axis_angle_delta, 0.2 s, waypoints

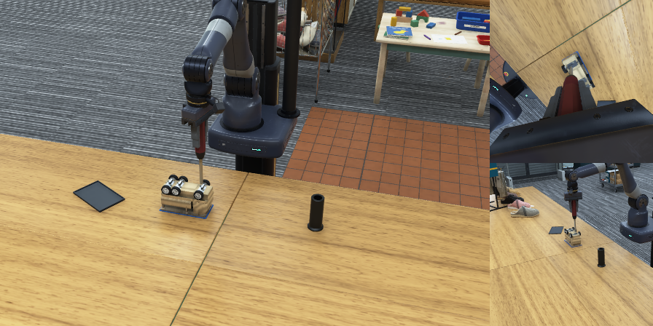R 558 15 247, -1 -1 -100, 98 -22 -1, 29. Base. Camera 2003 548 1120, -82 -23 -53, -27 96 1

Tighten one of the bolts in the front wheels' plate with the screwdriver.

position: 0.0 0.0 0.1; rotation: 0.98 0.04 0.18 0.2; gripper: 0.0
base: 0.0 0.0 0.0
